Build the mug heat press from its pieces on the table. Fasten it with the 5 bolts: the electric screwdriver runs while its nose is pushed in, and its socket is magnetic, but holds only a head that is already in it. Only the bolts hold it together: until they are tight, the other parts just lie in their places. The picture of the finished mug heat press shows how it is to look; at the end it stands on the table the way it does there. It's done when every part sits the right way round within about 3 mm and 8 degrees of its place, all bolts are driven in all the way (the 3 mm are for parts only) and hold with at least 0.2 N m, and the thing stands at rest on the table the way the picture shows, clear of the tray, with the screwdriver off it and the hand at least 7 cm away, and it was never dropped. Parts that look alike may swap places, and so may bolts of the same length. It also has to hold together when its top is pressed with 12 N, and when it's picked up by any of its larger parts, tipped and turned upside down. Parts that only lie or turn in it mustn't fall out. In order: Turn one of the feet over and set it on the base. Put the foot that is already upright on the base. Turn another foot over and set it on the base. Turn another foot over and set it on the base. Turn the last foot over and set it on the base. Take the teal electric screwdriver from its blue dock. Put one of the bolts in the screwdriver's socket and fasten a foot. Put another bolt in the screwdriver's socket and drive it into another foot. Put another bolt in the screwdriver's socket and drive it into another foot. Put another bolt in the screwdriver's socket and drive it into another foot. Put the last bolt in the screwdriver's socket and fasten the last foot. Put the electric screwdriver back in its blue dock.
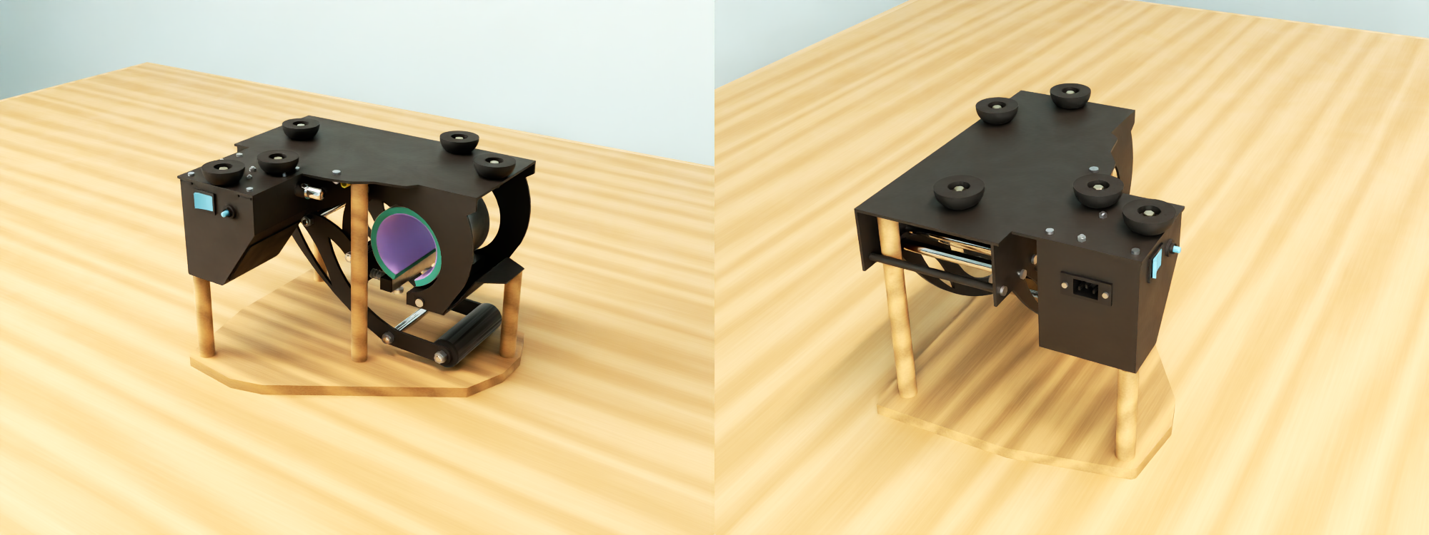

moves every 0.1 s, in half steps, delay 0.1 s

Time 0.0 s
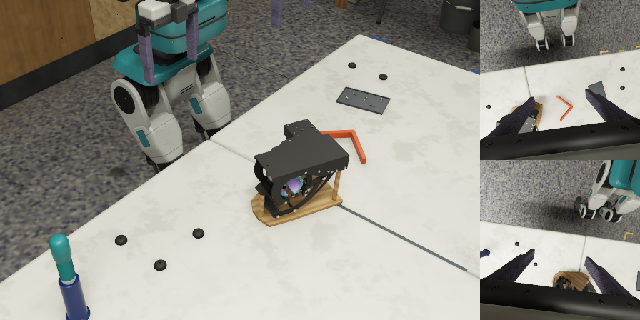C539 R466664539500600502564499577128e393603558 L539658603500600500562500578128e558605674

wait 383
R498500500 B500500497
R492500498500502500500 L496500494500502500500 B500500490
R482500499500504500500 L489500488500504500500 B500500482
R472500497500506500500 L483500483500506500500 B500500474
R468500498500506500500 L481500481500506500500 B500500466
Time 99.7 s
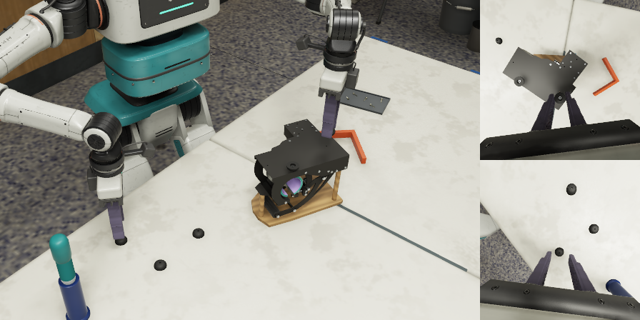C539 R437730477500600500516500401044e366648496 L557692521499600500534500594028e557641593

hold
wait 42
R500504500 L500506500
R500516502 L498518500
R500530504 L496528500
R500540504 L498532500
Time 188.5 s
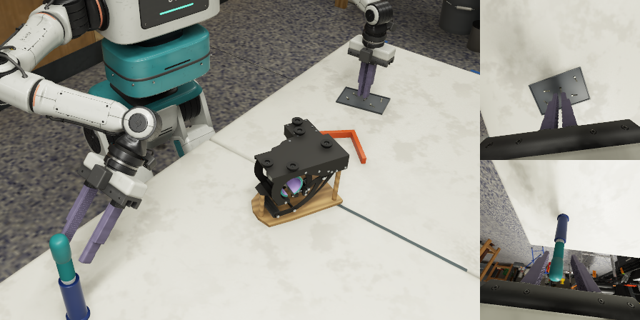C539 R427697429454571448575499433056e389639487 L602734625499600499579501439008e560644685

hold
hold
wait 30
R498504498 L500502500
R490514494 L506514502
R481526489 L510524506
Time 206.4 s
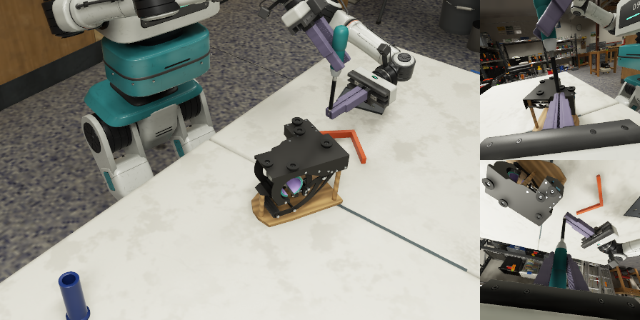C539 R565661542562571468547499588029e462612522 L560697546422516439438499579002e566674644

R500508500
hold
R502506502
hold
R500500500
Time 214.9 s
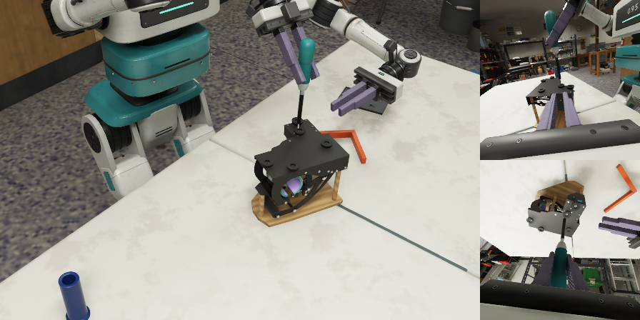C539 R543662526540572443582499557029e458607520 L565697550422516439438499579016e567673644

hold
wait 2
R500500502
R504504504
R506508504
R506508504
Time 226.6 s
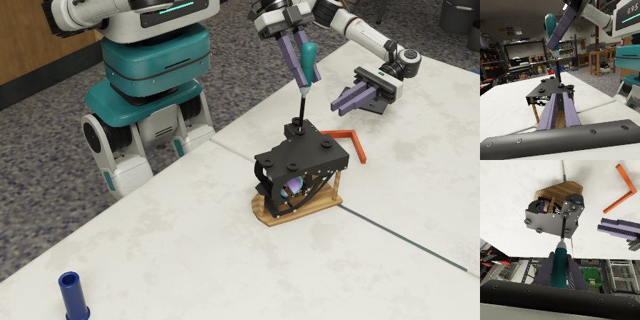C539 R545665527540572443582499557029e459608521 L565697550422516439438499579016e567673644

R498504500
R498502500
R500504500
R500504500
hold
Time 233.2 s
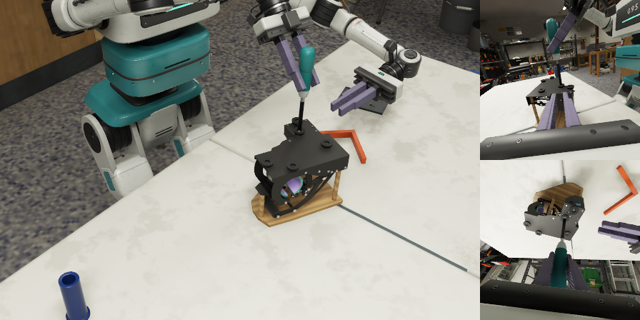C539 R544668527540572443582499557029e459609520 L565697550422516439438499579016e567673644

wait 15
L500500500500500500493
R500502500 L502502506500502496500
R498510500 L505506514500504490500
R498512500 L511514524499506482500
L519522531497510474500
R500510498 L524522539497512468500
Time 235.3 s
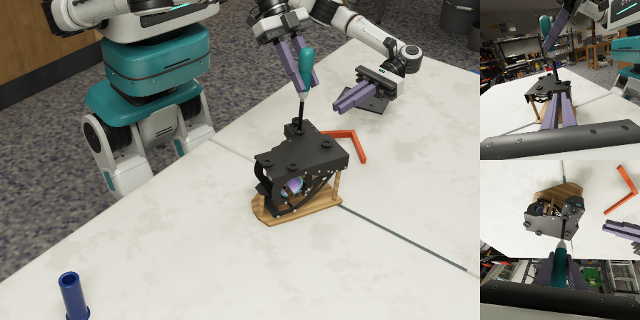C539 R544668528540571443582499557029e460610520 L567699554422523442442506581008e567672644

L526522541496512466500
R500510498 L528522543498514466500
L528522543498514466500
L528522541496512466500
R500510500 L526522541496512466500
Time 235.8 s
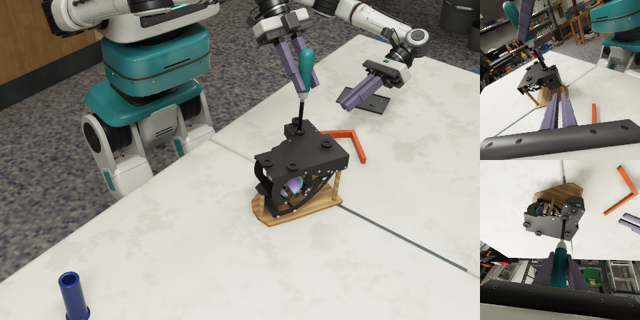C539 R544669527540572443582499557029e460610520 L574705565426546450457525587008e569667648

L528522543498514466500
L528524543498514466500
R500510498 L528526543496512466500
L530524541496512466500
L530522541498514466500
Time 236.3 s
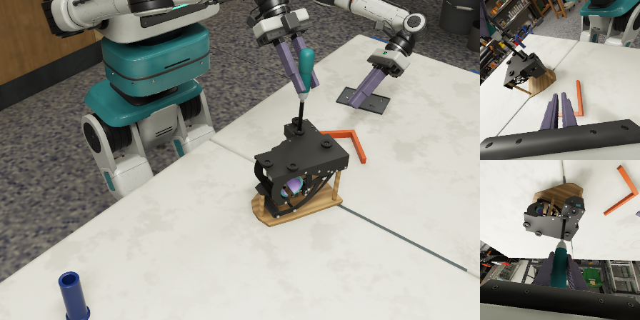C539 R544669528540572443582499557029e460610520 L582711577439566456478539589008e569662656

R498512498 L530520541499514468500
L528520543501518470500
R500510498 L526520545505522474500e501482514
L526520545509524476500
R500510498 L528520545509524476500
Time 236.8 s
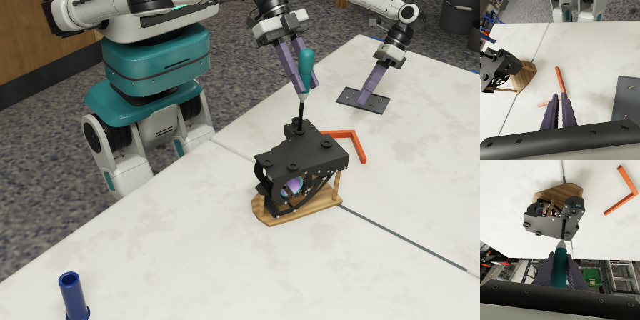C539 R544669528540572443582499557029e460610520 L590717589454582466506541591008e568658664

R500512500 L528522543509524474500
L528524543509524474500
L528522545509526476500
R500512498 L530520545509526476500
L530520545509524474500
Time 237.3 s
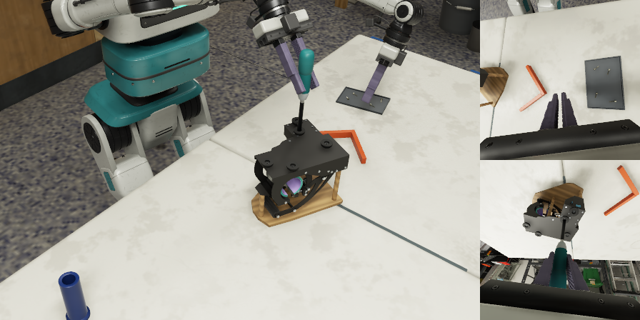C539 R544669528540571443582499557029e460610520 L598722601469593483536528589008e568655667

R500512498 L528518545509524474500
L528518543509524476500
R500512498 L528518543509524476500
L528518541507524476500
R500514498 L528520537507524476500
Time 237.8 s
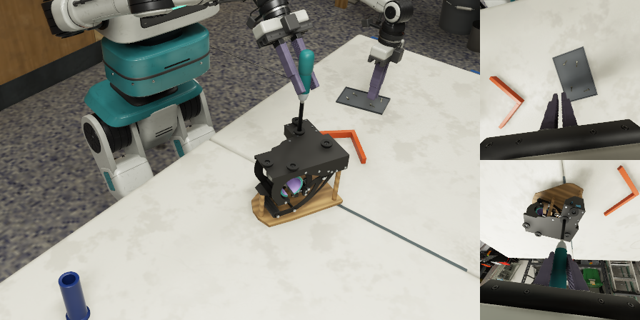C539 R544670528540572443582499557029e460610520 L606727613490599495561510579008e565652674

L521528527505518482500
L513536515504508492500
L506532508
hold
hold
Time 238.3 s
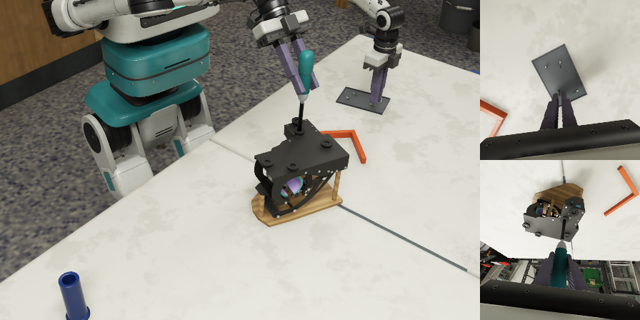C539 R544670528540572443582499557029e460610520 L610734619500600499569500572008e564651677

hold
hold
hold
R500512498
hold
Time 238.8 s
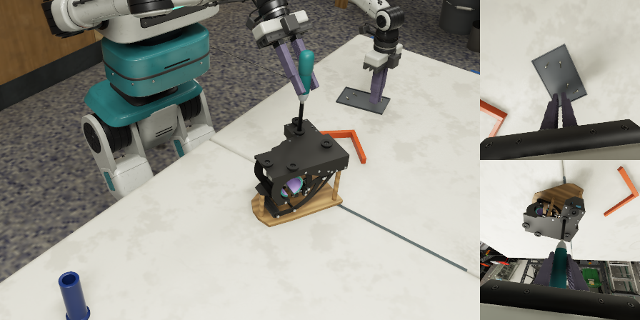C539 R544670528541572443582499557029e460611520 L610734618501600499569500572008e564652677

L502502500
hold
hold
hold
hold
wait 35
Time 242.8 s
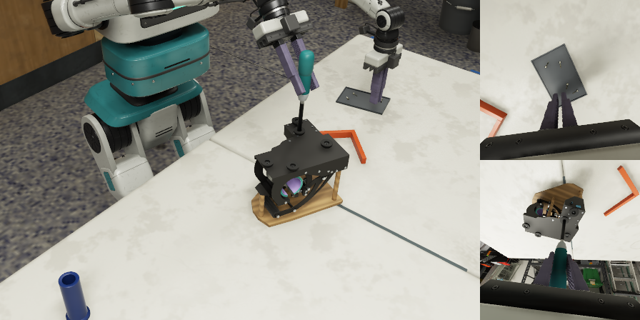C539 R544670528540572443582499557029e460611520 L610734618501600499569501572008e564652677

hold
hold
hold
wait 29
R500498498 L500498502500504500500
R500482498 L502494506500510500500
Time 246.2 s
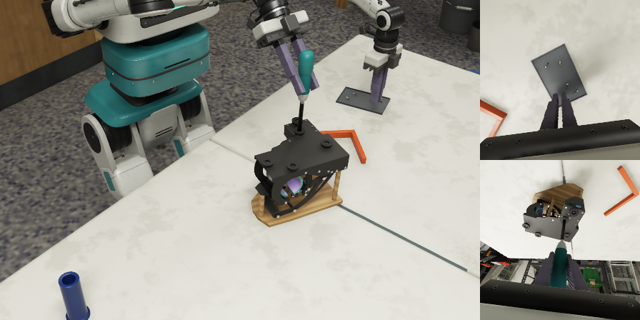C539 R544670528540572443582499557029e460611520 L610734618501600499569501572008e564652677

R504468502500496502500 L503490512500518500500
R510452508498492500500 L503484518500524500500
R523460521500484498500 L501484522500528500500
R541474530500474498500 L501490522500530500500
R550484534498468500500 L503506516500522500500
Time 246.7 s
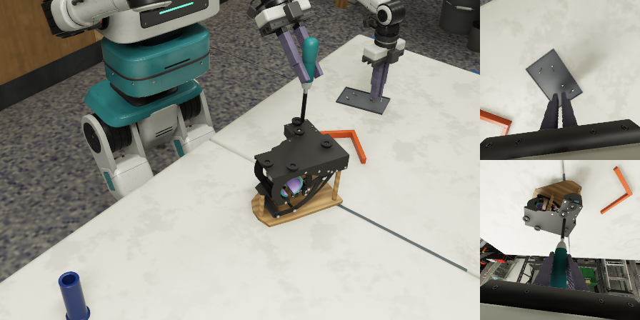C539 R547662530544572446578499562029e459607521 L610731622500600499581501558008e563649680

R552486538498466498500 L504522508
R550486538500466498500 L502524504
R548486536500468498500
R539488530500474498500
R527490521500480498500
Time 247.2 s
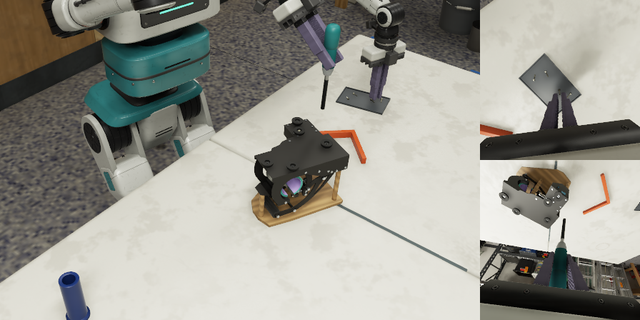C539 R561658539558571461556499583029e461609522 L611734624500600499586501550008e562649680

R515494511500488498500
hold
hold
hold
hold
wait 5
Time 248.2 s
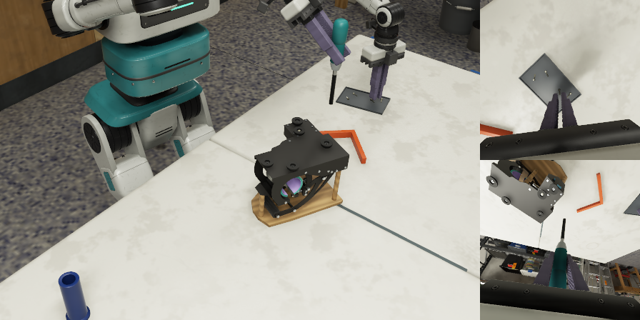C539 R565657542563571467547499588029e461610522 L611734624500600499586501550008e562649680

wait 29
L500506500
L500518500
L498524502
L500522502
L500514502
hold
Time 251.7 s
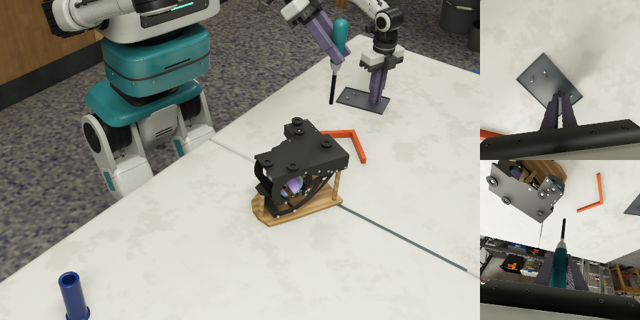C539 R565657542563571467547499588029e461610522 L611739624500600498586501550008e563650680

L500502500500500500492
hold
hold
hold
hold
L498502500
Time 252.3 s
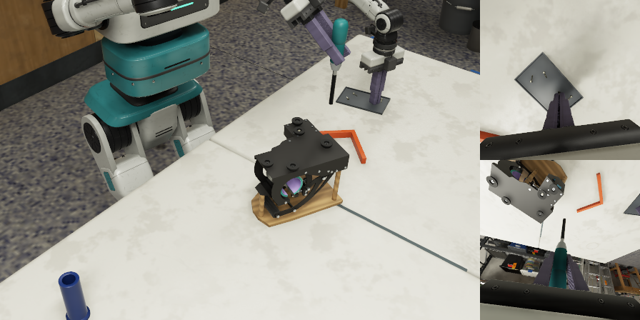C539 R565657542563571467547499588029e461610522 L611739624500600499586501550001e563651680

hold
hold
hold
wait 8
L500500500
L498484498
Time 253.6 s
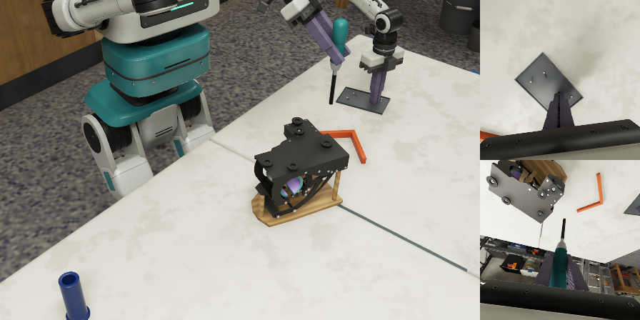C539 R565657542563571467547499588029e461610522 L611739624500600499586501550002e562650680

L498466494
L491464486496490506500
L483472475495480514500
L476480465493476520500
L474484461491472522500
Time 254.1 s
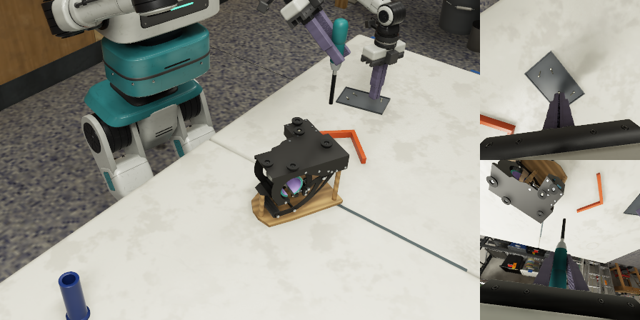C539 R565657542563571467547499588029e461610522 L609732621495600496582506557002e563650679

L472484457491472522500
L474482457491472520500
L474482457491472520500e505500488
L472482457491472522500
L472482457491472522500
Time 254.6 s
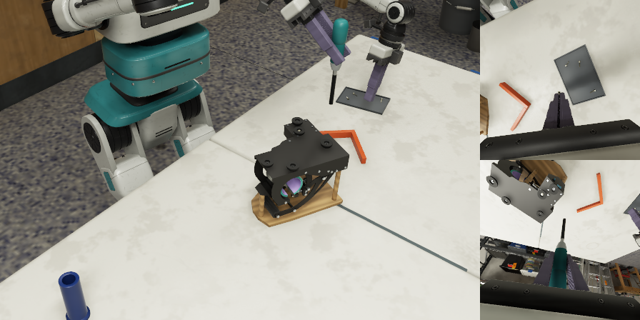C539 R565657542563571467547499588029e461610522 L602728610478596485561526575002e565652675

L472482459491472522500
L474482459489472521500
L476480457489472521500
L476480457491472522500
L476480457491472522500
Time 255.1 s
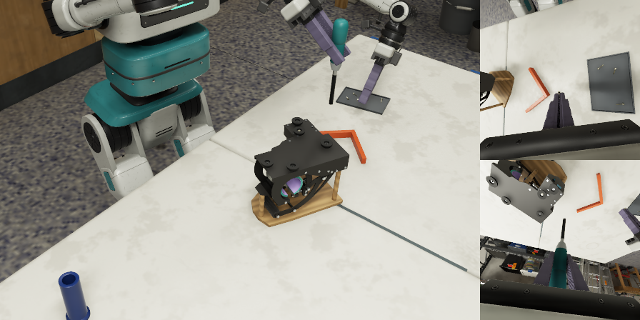C539 R565657542563571467547499588029e461610522 L594723599465588468532543584002e565653673

L476480459491472520500
L478480461491472520500
L476480461493474524500
L476480459495476526500
L474480459497480530500
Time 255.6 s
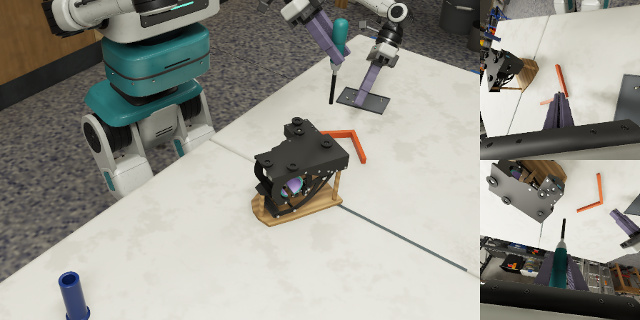C539 R565657542563571467547499588029e461610522 L587718588458577452499553585002e565654674

L470478461500484532500
L472478461502486534500
L474478461502486534500
L474478461501486532500
L474478461501486532500
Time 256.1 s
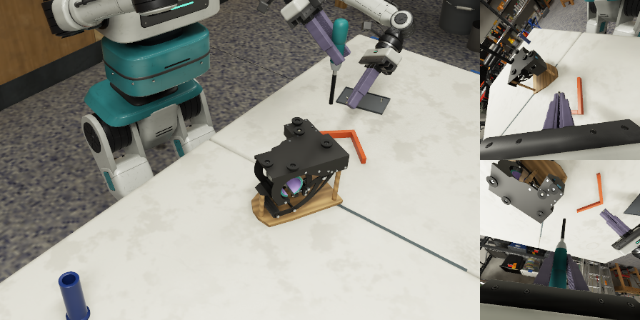C539 R565657542563571467548499588029e461610522 L580712577445562444470547583002e566659668

L474478461502486534500
L476478461502484534500e503510484
L478478461500484534500
L476476459500486534500
L476476461502486534500
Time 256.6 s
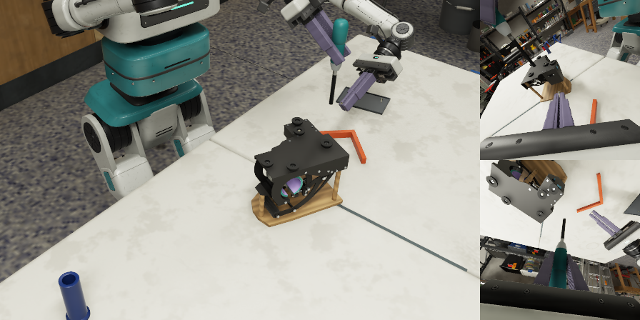C539 R565657542563571467547499588029e461610522 L573706566436544437445532577002e567662663

L478476461501484532500
L478476461501484532500
L478476461502486534500
L480480461501486532500e490532494
L480482461501486530500
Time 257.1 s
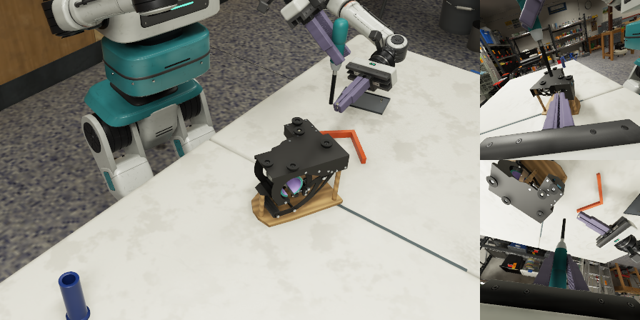C539 R565657542563571467547499588029e461610522 L566699555435525429428510569002e566667661

L476486463499492520500e488532493
L474492465e489530488
L481498477
hold
hold
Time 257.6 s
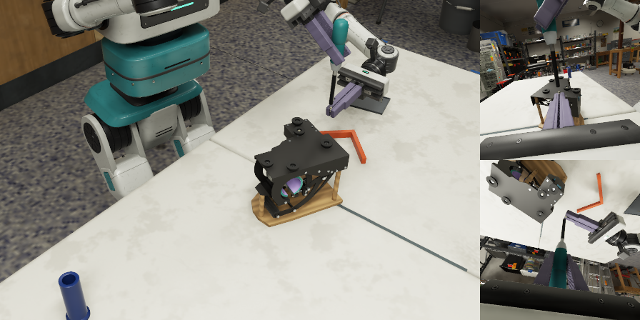C539 R565657542563571467548499588029e461610522 L560696546436515425424499564002e564675658

hold
hold
hold
L500500500502500500500
hold
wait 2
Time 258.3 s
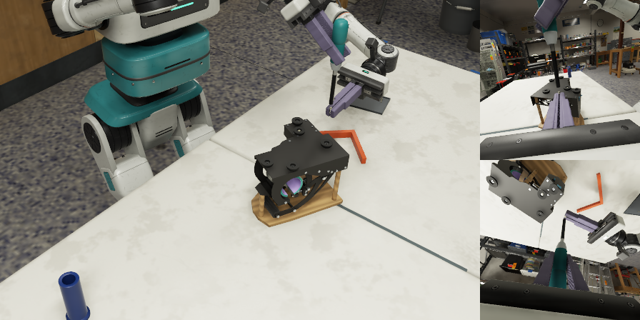C539 R565657542563571467547499588029e461610522 L560696546436516425424499564002e564674658

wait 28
R500500502
R500506502
R500510502
R500510502
R500506502
R500506502
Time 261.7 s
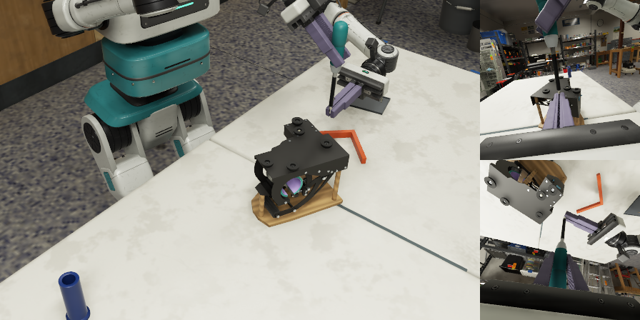C539 R565659543563571467548499588029e461611522 L560696546436516425424499564002e564674658

R500506502
R500508500
R498510500
R498514502
R500514502 L498494500
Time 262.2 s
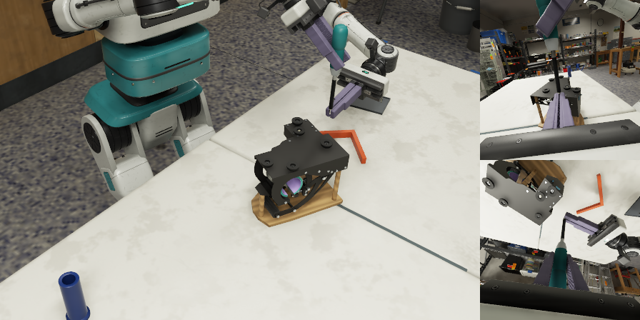C539 R565661543563570467547499588029e462611522 L560697546436516425423498564002e564674658

R500508502502500502500
hold
R500506504
hold
R502504504
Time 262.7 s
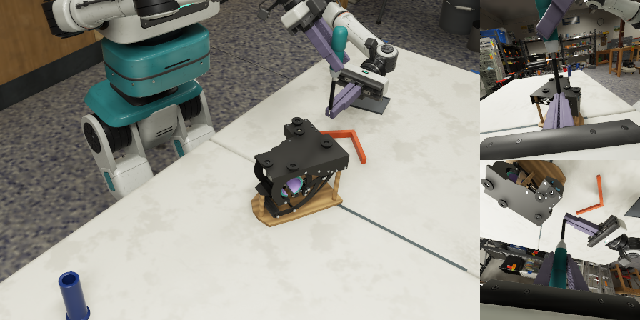C539 R565662543562571467548499588029e462612522 L560697546436517425424499564002e564674659

R502500504
R500498504
hold
R500502502
R500502502
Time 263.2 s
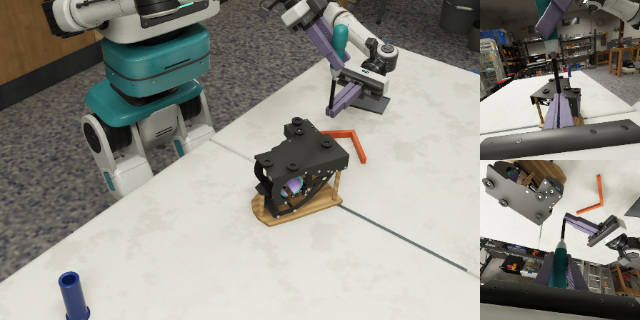C539 R565661543562571467548499588029e462611523 L560696546436516425424499564002e564674658

L500498500
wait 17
R500500502
R500492502
R498484502
R498478502
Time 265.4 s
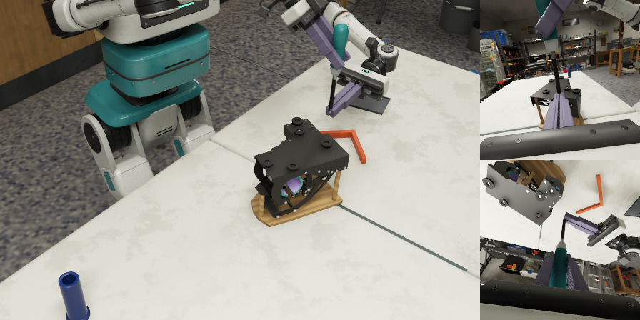C539 R565660543562571467548499588029e462611523 L560696546436515425424499565002e564674658

R498476502
R498480500
hold
hold
hold
hold
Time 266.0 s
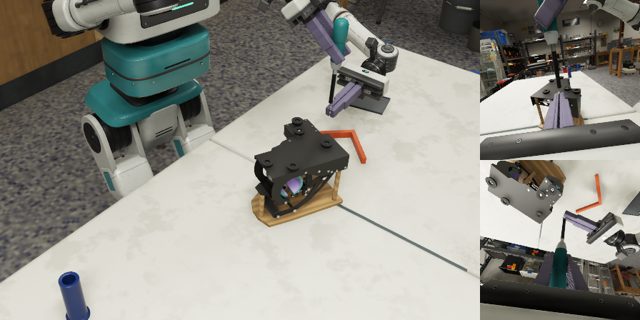C539 R565657543562571468548498588029e461610523 L560696546436516425424499564002e564674658

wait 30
R500502500
R502508500
R502510500
R500508500
R500506500
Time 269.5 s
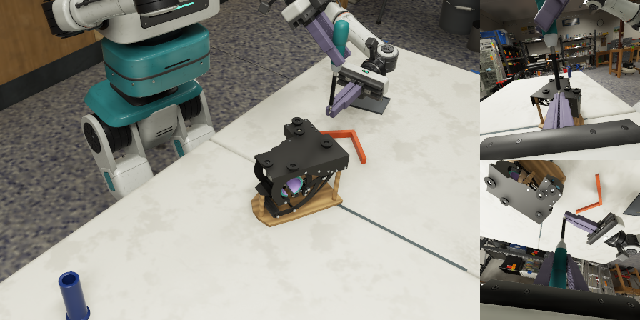C539 R565659543562571468548499588029e462610523 L560696546436516425424499564002e564674658

R500504500
R500506500
R500510500
R500512500
R500514500
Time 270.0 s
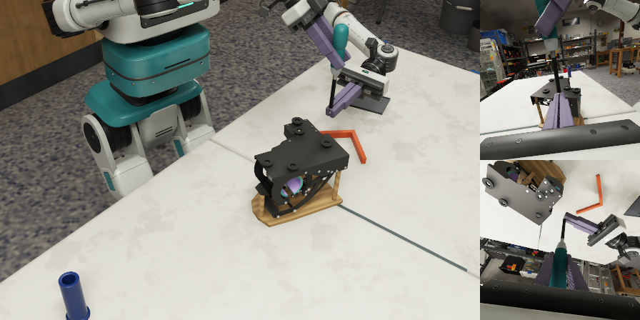C539 R566661543562571467548499588029e462611523 L560697546436516425423499564002e564674659

R500512500
R500508502
hold
hold
R502504502
